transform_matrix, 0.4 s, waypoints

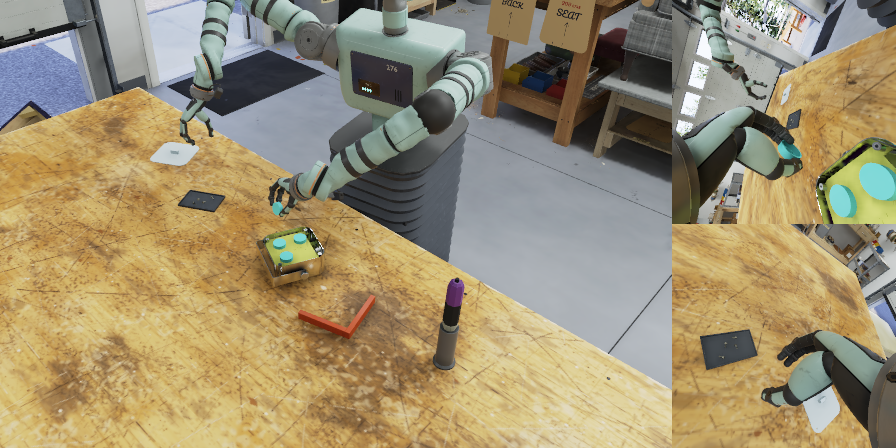R 373 -433 157, -12 25 -96, 76 -60 -25, 43, tips 12 12 105, 20 67 105, 5 67 105. L 491 -58 134, 20 -36 -91, 42 87 -25, 23, tips 12 -20 104, 19 -51 104, 5 -59 105. Base. Camera 1424 748 1026, -65 -45 -61, -56 83 0
right matrix: 0.639 0.759 -0.123 0.373 0.760 -0.599 0.252 -0.433 0.118 -0.254 -0.960 0.157; gripper: 0.043; thumb: 0.012 0.012 0.105; index: 0.020 0.067 0.105; middle: 0.005 0.067 0.105
left matrix: -0.885 0.422 0.197 0.491 0.336 0.872 -0.356 -0.058 -0.322 -0.249 -0.913 0.134; gripper: 0.023; thumb: 0.012 -0.020 0.104; index: 0.019 -0.051 0.104; middle: 0.005 -0.059 0.105
base: 0.000 0.000 0.000

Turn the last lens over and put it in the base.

right matrix: 0.254 0.950 -0.181 0.386 0.961 -0.227 0.157 -0.382 0.108 -0.214 -0.971 0.172; thumb: 0.013 0.012 0.105
left matrix: -0.775 0.539 0.331 0.484 0.351 0.801 -0.485 -0.066 -0.526 -0.259 -0.810 0.142; gripper: 0.008; thumb: 0.012 -0.029 0.101; index: 0.019 -0.052 0.104; middle: 0.005 -0.051 0.103
